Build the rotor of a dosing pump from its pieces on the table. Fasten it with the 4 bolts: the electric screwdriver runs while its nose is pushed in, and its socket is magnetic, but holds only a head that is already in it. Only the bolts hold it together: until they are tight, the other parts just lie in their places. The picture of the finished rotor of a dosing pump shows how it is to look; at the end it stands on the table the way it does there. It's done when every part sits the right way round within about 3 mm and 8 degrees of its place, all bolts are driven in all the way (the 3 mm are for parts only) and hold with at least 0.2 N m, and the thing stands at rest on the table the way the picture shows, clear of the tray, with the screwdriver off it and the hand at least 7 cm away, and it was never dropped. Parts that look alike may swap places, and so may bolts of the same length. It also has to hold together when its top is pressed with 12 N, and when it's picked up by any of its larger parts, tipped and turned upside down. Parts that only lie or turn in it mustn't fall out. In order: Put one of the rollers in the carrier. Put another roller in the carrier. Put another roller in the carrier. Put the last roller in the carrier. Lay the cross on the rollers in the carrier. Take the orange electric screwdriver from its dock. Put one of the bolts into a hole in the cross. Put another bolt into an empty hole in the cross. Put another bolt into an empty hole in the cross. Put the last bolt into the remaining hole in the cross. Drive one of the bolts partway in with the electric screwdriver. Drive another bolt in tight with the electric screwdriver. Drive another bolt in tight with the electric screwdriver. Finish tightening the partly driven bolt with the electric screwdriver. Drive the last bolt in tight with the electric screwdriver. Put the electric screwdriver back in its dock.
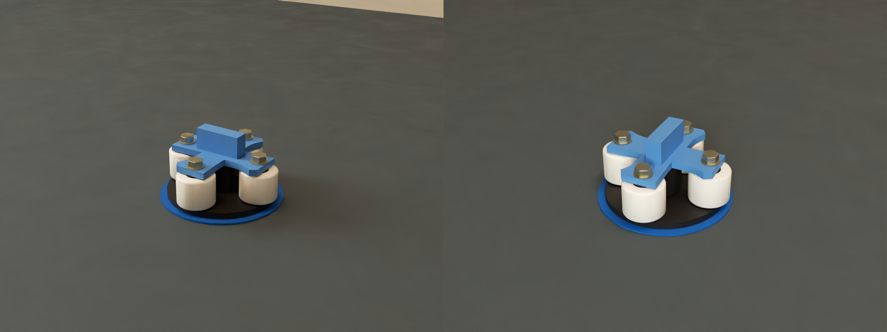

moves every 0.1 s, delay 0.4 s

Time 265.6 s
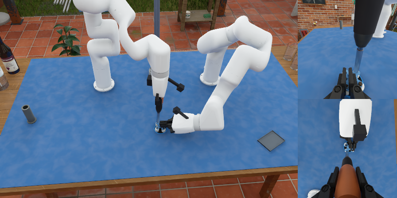C545 R517715464501600499478499402038e445624539 L522750456407531521522500598005e614650502

hold
hold
hold
hold
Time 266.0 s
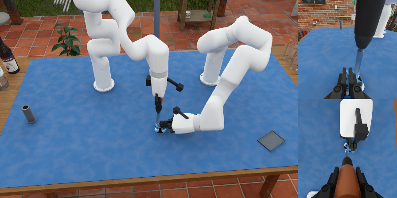C545 R517715464502600499478499402038e445624539 L522750456407531521522500598005e614650502

hold
hold
R498506501
hold
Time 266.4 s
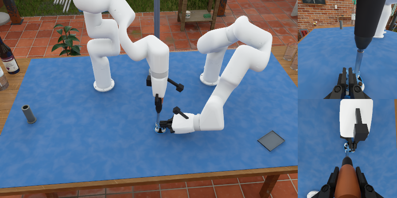C545 R517716464502600499478499402038e445624539 L522750456407531521522500598005e614650502

hold
hold
R498506501
hold
